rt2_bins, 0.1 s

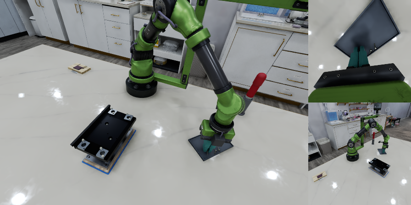R 238 387 16, 0 0 -100, -25 97 0, 6. Camera 607 294 500, -70 -25 -67, -38 92 6

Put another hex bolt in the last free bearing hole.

0 130 125 137 125 130 131 255
